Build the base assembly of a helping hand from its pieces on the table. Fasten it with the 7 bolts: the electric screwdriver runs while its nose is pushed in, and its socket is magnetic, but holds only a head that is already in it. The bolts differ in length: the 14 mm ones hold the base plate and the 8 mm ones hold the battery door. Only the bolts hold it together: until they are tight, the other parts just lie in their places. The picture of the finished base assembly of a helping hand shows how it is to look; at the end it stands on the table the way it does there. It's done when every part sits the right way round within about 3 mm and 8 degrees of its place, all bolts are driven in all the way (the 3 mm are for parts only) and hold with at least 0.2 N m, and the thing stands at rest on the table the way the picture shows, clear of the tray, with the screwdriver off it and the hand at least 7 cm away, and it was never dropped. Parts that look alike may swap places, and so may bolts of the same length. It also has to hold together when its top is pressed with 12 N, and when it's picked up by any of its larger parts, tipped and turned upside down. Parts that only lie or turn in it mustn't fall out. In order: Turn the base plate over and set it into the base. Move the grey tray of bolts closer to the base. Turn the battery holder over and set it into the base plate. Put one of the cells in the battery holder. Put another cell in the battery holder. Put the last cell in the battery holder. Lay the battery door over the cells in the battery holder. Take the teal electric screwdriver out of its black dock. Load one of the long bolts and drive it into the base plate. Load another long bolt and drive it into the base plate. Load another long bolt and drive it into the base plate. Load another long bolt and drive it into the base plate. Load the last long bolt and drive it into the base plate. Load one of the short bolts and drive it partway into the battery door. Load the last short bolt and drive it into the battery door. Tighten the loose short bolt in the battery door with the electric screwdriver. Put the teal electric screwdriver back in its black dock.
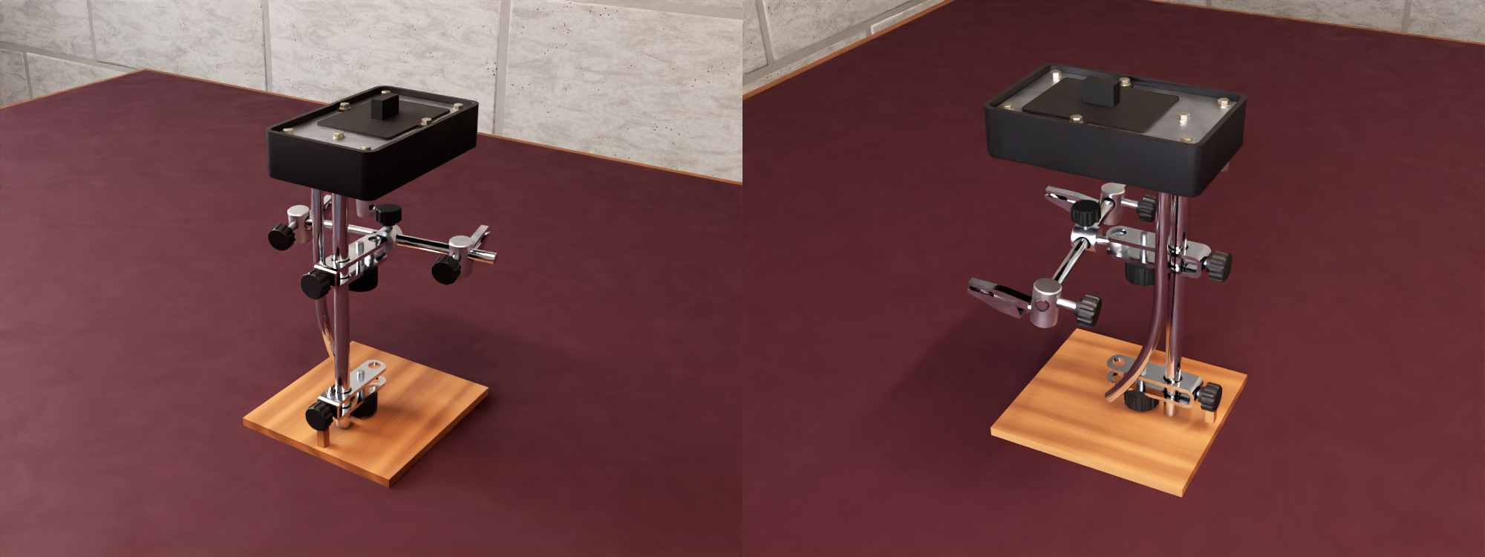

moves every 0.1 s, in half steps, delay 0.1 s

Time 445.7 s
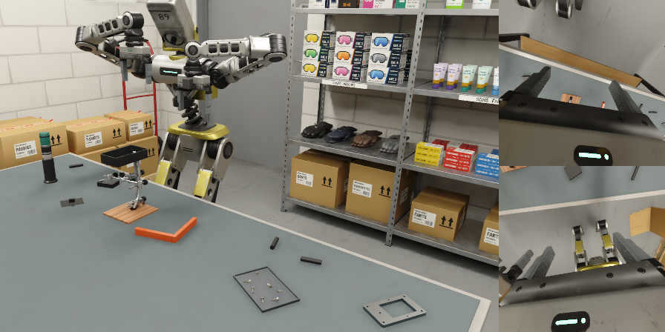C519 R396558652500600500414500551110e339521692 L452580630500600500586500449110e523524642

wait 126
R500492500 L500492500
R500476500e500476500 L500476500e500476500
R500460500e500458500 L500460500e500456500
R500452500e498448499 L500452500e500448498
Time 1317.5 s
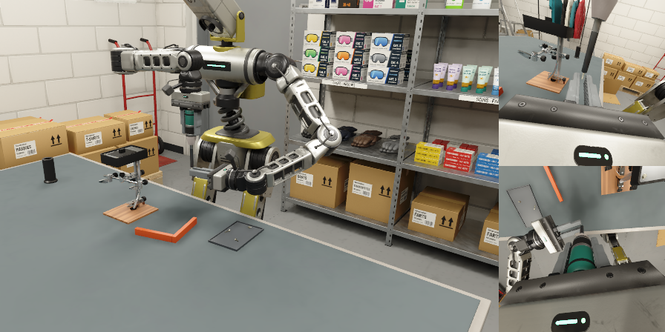C519 R457584565499600500412500548034e399534607 L457614565408500540540500592010e564591582

R492472500 L531504482484500496503
R479464502 L531510477472502492500
R456458502 L525516474457506490496
R436460506 L519520468446508487500
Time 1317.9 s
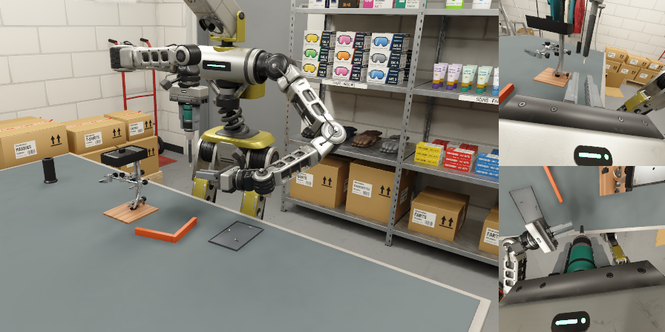C519 R455579566499600500412500548034e397531608 L463615562409507541541509591013e567588581

R421460507 L518522467437510484500e511464471
R412462507 L518522467436514483500
R407464508 L519522466437520481500
R405466509e449482545 L519522466439524480500
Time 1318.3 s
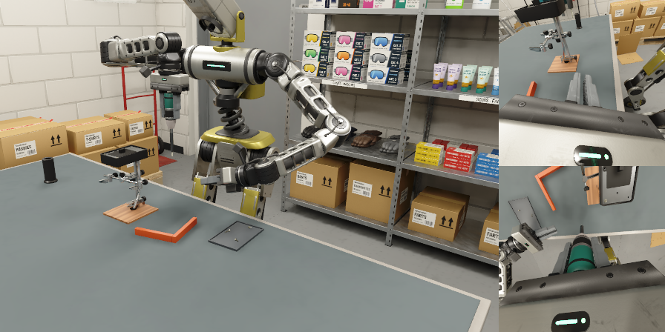C519 R439571567500600499412500548034e387528615 L467620555414534538550541576008e569581576

R405468509e452468550 L519522466442526480500
R405468509 L519522466443530481500
R415474507 L522522466444534480500
R431482506 L522522466447536477500
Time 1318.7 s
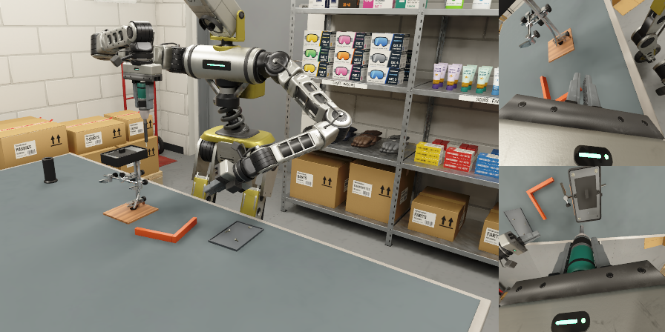C519 R419564569500600499412500548034e376524625 L471624548428561533569559542008e568575571

R455494504 L522520466450540477500
R476506502 L521520467454542475500
R490512502 L523520464456544474500
R497510500 L523518464458546471500
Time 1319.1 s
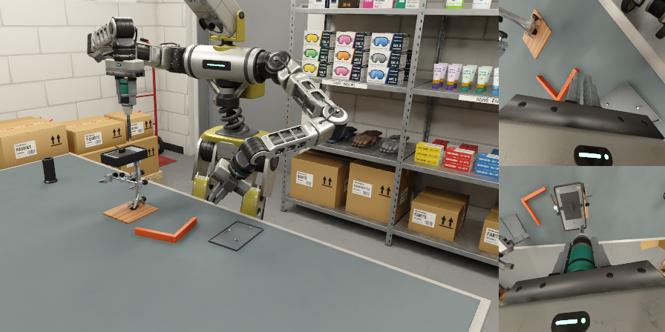C519 R408563570500600500412500548034e372524630 L476629540449582524584553497008e564573566

R500506500 L523516464463548470500
L523516464465550470500
L523516464471552469500
L522516466475550468500
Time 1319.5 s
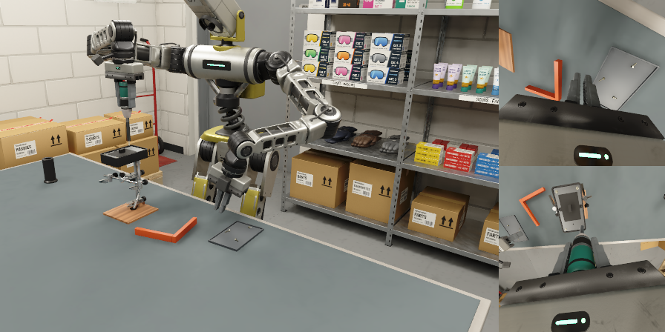C519 R408564570499600500412500548034e372525630 L481633532474596512584528454008e557571561

L519520471480542472500
L515524478485534478500
L511526486491522486500
L507524493496510493500
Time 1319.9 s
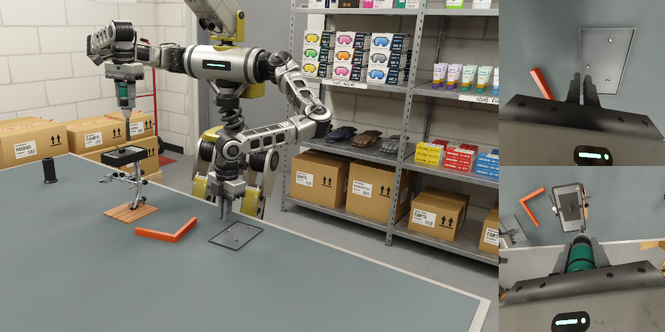C519 R408564570499600500412500548034e372525630 L485637526497600502568504427008e550570558

L503520500499504496500
L500514500
L499508499
hold
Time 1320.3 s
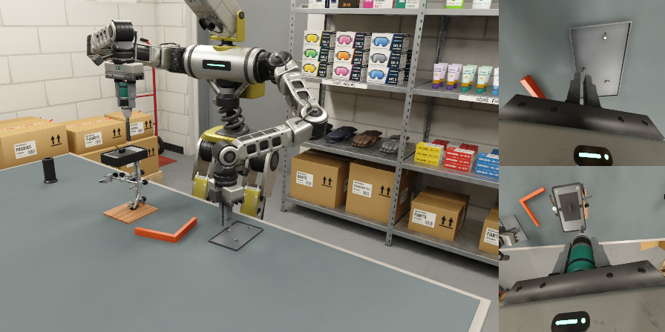C519 R408564570499600500412500548034e372525630 L486641525501600500564500423008e548571558

hold
hold
hold
hold
hold
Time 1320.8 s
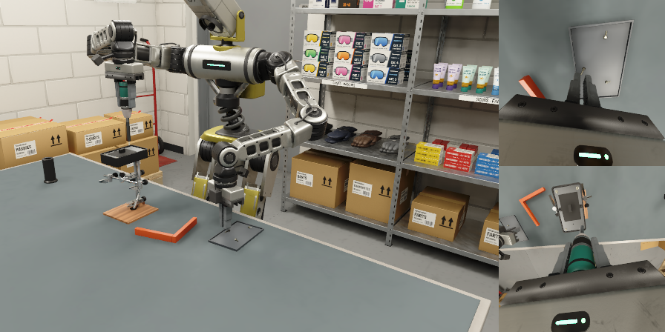C519 R408564570499600500412500548034e372525630 L486641525501600500564500424008e548571558

hold
hold
hold
hold
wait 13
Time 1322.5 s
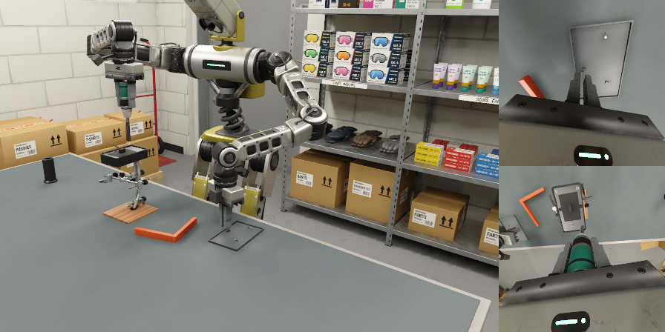C519 R408564570499600500412500548034e372525630 L486641525500600500564500424008e548571558

hold
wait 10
R502498504
R504500507
R504502510
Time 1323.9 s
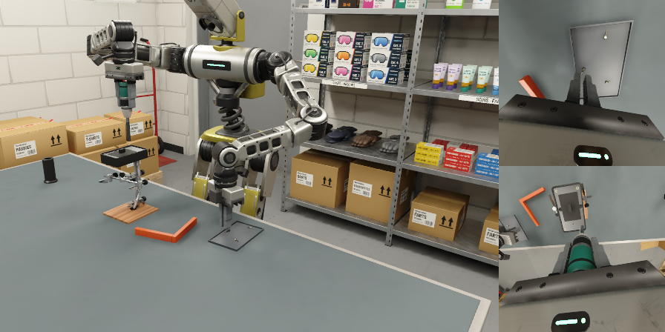C519 R408564570499600500412500548034e372525630 L486642525500600500564500424008e548571558

R503504508
R502506504
R501508501
R500508500
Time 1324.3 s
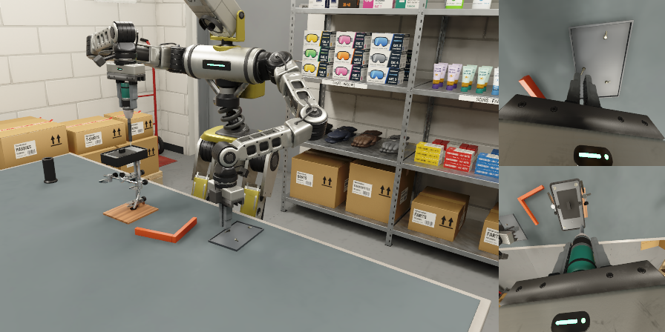C519 R409566571499600500412500548034e371526631 L486641525500600500564500424008e548571558

R500508500
R500508500
R500508500
R500508500
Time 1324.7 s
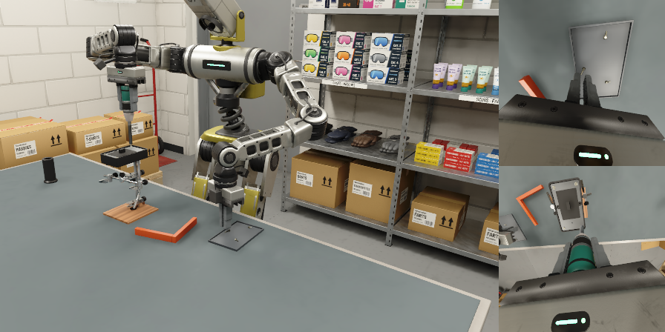C519 R409568571499600500412500548034e371527631 L486641525500600500564500424008e548571558

R500508500
R500498500
hold
hold
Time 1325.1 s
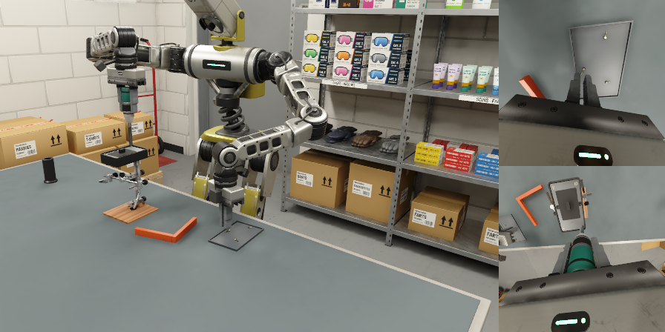C519 R409568571499600500412500548034e371527631 L486641525500600500564500424008e548571558

hold
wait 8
R500502500
R500506500
R500512500
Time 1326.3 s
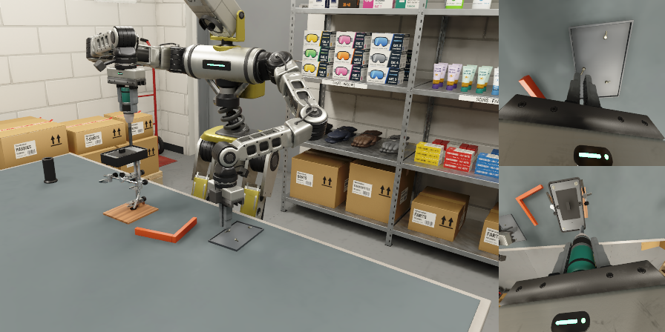C519 R409569571499600500412500548034e371527631 L486641525500600500564500424008e548571558

hold
hold
R500508500
hold
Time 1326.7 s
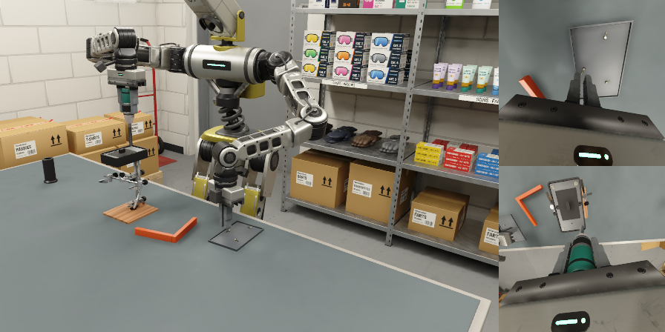C519 R409569571499600499412500548034e371527631 L486641525500600500564500424008e548571558

R500510500
hold
hold
hold
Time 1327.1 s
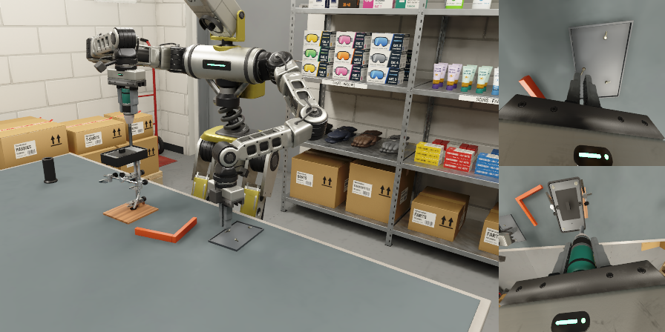C519 R409569571499600499412500548034e371528631 L486641525500600500564500424008e548571558

R500510500
hold
hold
hold
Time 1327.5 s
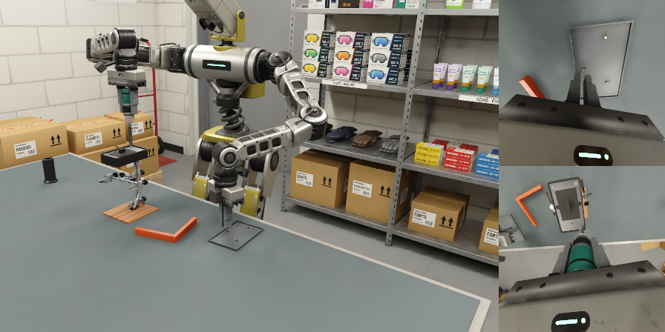C519 R409570571499600499412500548034e371528631 L486641525500600500564500424008e548571558

R500510500
hold
hold
hold
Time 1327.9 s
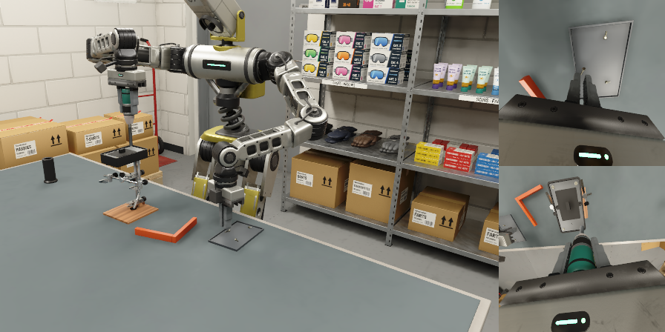C519 R409570571499600499412500548034e371528631 L486641525500600500564500424008e548571558

hold
R500510500
hold
hold
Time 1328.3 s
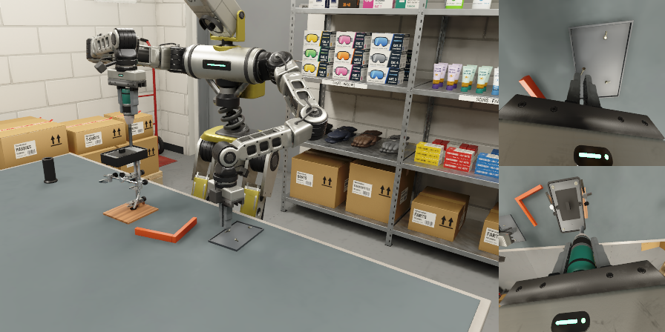C519 R409570571499600499412499548034e371528631 L486641525500600500564500424008e548571558

hold
R500510500
hold
R500510500
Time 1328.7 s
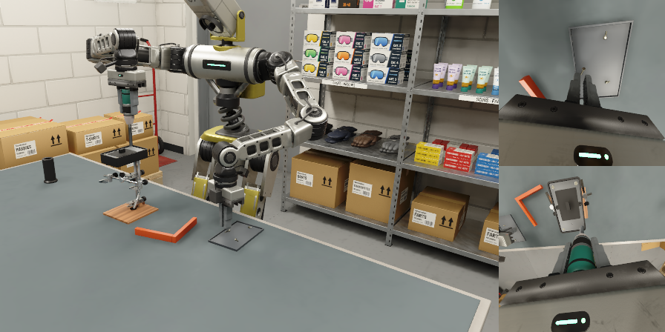C519 R409570571499600499412500548034e370528631 L486641525500600500564500424008e548571558

hold
hold
hold
R500510500
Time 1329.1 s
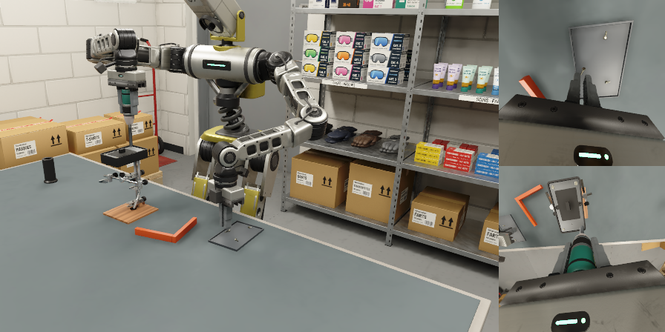C519 R409570571499600499412500548034e370528631 L486641525500600500564500424008e548571558

hold
hold
hold
R500510500
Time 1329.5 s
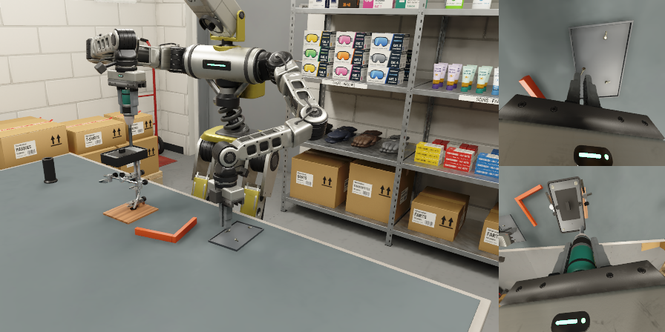C519 R409570571499600499412500548034e370528631 L486641525500600500564500424008e548571558

hold
hold
hold
R500510500
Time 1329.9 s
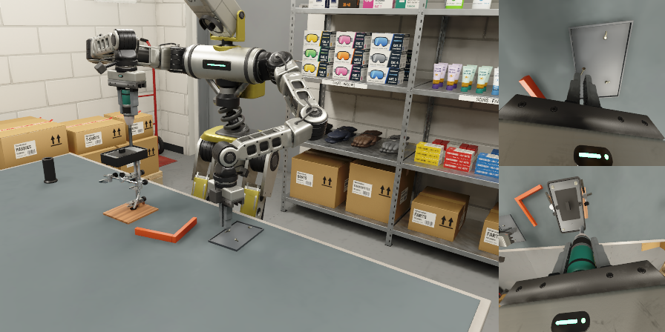C519 R409570571499600499412500548034e370528631 L486641525500600500564500424008e548571558

hold
hold
R500510500
hold
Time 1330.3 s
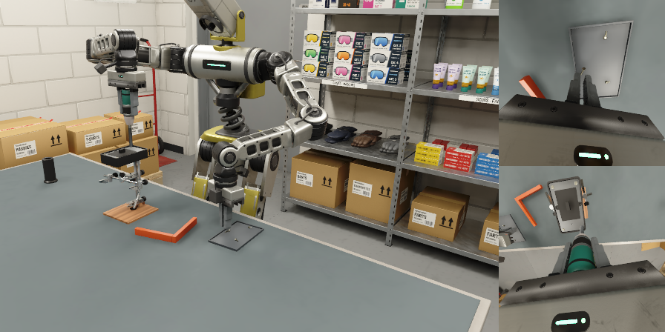C519 R409570571499600499412500548034e370528631 L486641525500600500564500424008e548571558

hold
hold
R500510500
hold
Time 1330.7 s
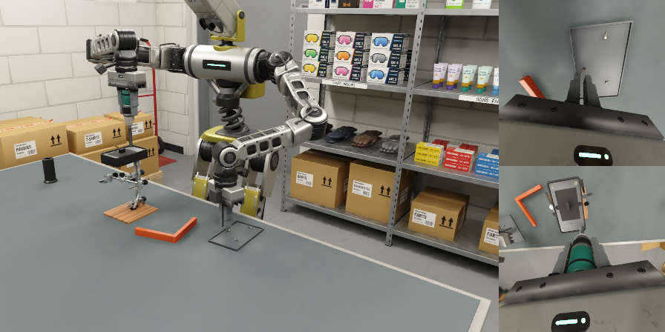C519 R409571571499600499412500548034e370528631 L486641525500600500564500424008e548571558

hold
hold
R500510500
hold
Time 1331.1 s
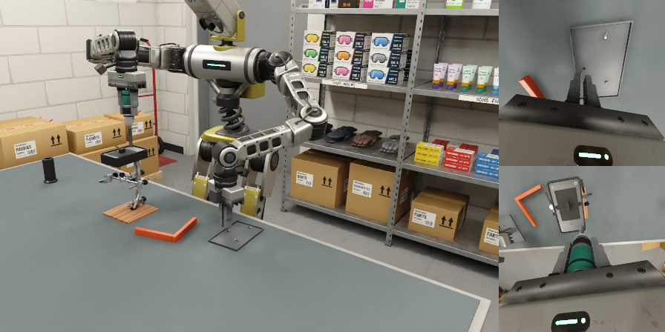C519 R409571571499600499412500548034e370528631 L486641525500600500564500424008e548571558

hold
hold
hold
R500510500
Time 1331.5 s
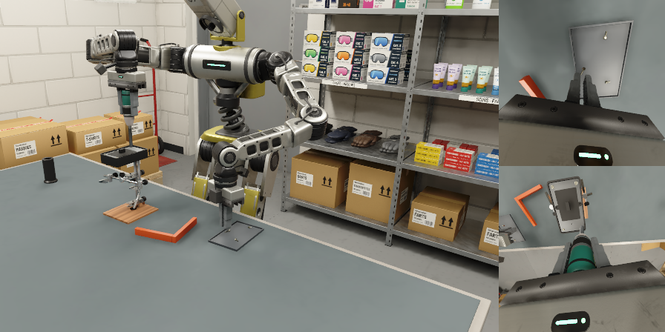C519 R409571571499600499412500547034e370528631 L486641525500600500564500424008e548571558

hold
hold
hold
Re504568487
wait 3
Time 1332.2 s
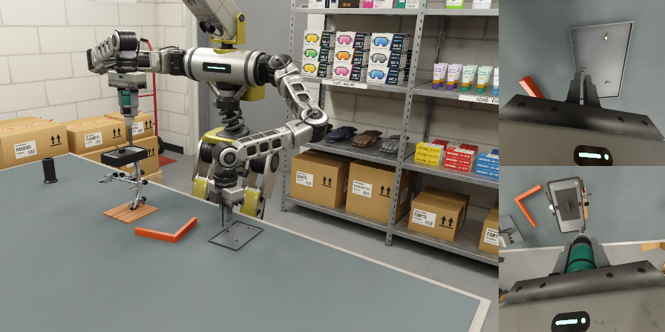C519 R409571571499600499412499547034e371536629 L486642525500600500564500424008e548573558

R500510500500500500500
hold
hold
hold
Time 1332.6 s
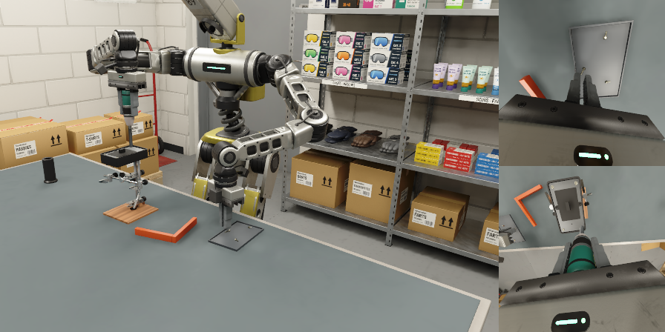C519 R409571571499600499412499547034e371536629 L486641525500600500564500424008e548573558

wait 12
R500506500
R500500500e497492503
R500496500 Le500500500
R500494500e499480504
R500488500
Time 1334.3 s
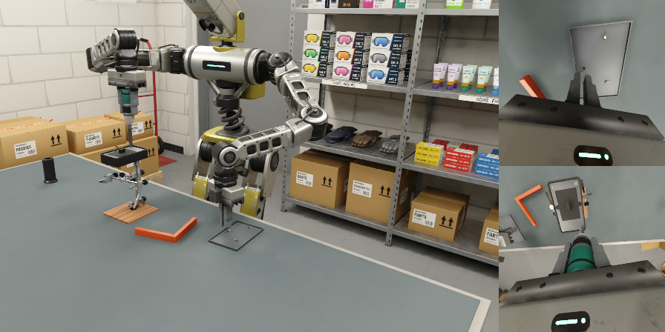C519 R409570571499600499412499547034e371535629 L486641525500600500564500424008e548572558

R500486500e500474506
R500490500
hold
hold
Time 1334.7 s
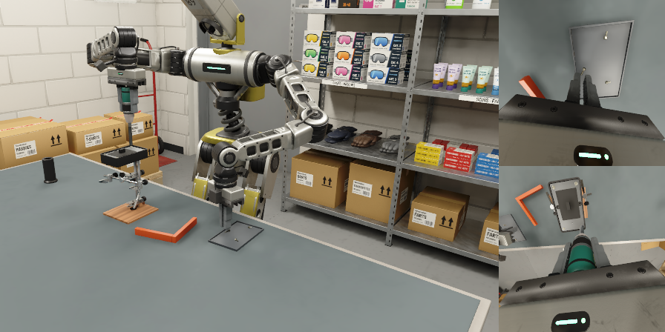C519 R409568571499600500412499548034e371531630 L486642525500600500564500424008e548573557

hold
hold
hold
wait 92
L500500500500494500514
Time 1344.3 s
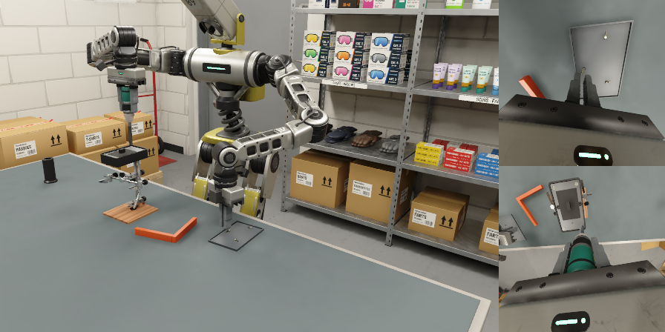C519 R409568571499600500412499547034e371531630 L486641525500600500564500424008e548573557

L501500501500480500500
L503502500500462500500
L503502500500446500500
L501502501500436500500
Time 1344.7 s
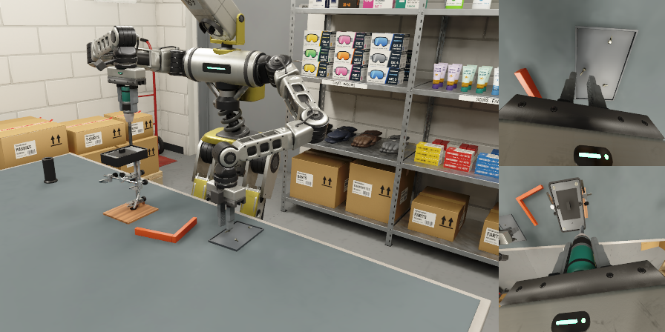C519 R409568571499600500412499547034e371531630 L486642525501600500578500438022e549573558

L501500501500432500500
L503502503500432500500
L504502501500432500500
L503502500500432500500
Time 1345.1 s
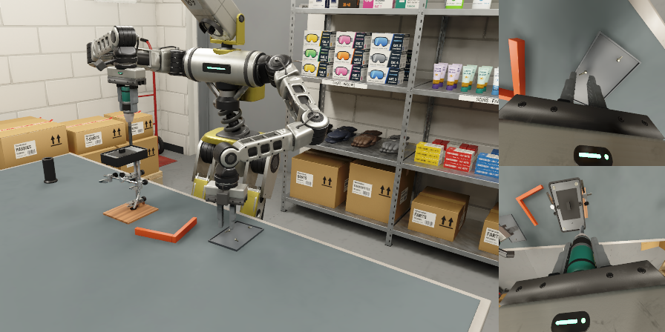C519 R409568571499600500412499547034e371531630 L486642526501600500598499482022e549575559

L503502500500432500500
L501502501500434500500
L501500501500434500500
L501502501500432500500
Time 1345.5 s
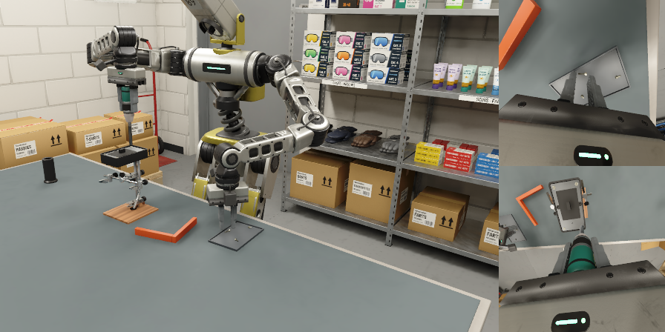C519 R409568571499600500412499547034e371531630 L487642525500600501595499531022e549577560

L503502500499432501500
L503502500500438500500
L501500501500450500500
L501500501500466500500
